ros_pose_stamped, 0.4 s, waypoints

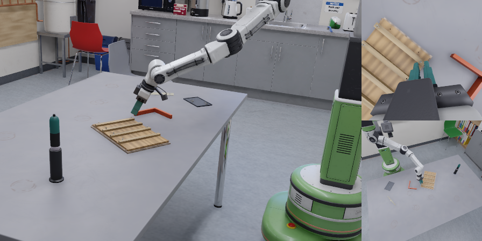R 837 414 61, 42 6 -90, 27 -96 6, 14. Base. Camera 59 2062 682, 30 -89 -34, -94 -34 7
pose: {position: {x: 0.8367, y: 0.4139, z: 0.0613}, orientation: {x: -0.966, y: -0.141, z: -0.219, w: 0.001}}
gripper: {position: 0.0142}
base: {forward: 0.0000, left: 0.0000, turn_left: 0.000}

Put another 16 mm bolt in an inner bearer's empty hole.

pose: {position: {x: 0.8150, y: 0.3684, z: 0.0987}, orientation: {x: -0.977, y: -0.041, z: -0.198, w: 0.071}}
base: {forward: 0.0000, left: -0.0001, turn_left: 0.000}
